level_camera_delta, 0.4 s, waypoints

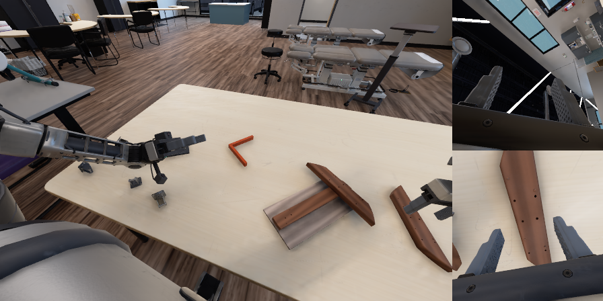R 570 452 201, 0 100 0, 98 0 -21, 68. L -82 292 335, 94 -34 0, 21 59 78, 67. Base. Head 25 45. Camera 512, 0 71 71, 100 0 0

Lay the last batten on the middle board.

R503542499500502499500 L500500500 B500500500 E500500
